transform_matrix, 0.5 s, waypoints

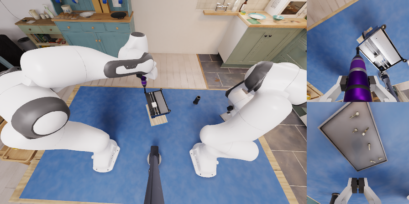R 377 -632 70, 2 16 -99, -100 9 -1, 3. L 464 93 368, 1 -2 -100, -42 -91 1, 37. Camera -90 3 901, 55 2 -83, 4 -100 0
right matrix: -0.085 -0.996 0.023 0.377 -0.984 0.087 0.156 -0.632 -0.157 -0.010 -0.987 0.070; gripper: 0.003
left matrix: 0.906 -0.423 0.006 0.464 -0.423 -0.906 -0.015 0.093 0.012 0.011 -1.000 0.368; gripper: 0.037

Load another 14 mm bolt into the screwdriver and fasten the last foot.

right matrix: -0.089 -0.994 0.069 0.395 -0.859 0.111 0.500 -0.514 -0.504 -0.015 -0.863 0.118; gripper: 0.006
left matrix: 0.906 -0.423 0.009 0.464 -0.423 -0.906 -0.016 0.093 0.015 0.011 -1.000 0.364; gripper: 0.000
